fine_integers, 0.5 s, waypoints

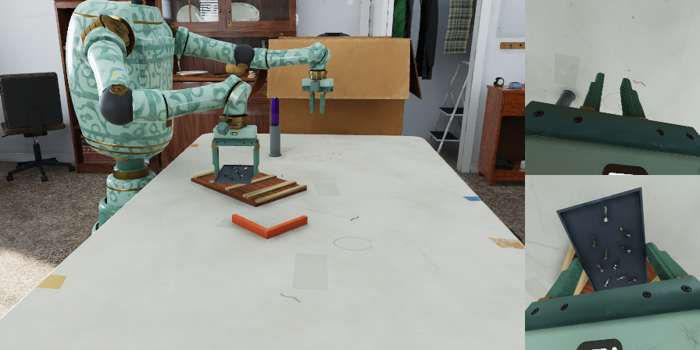R 448 -326 90, 0 0 -100, -100 -5 0, 96. L 651 298 151, 0 0 -100, 97 -26 0, 26. Base. Camera 682 -1514 458, -13 94 -30, 99 13 -1
44784,-32563,9042,22698,-21681,-37,9576,65133,29816,15105,24917,19110,34,2602,0,0,0

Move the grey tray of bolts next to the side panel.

35365,-41720,6495,26912,-16249,-4,8574,65043,29795,15195,24921,19106,54,2602,-3,17,2
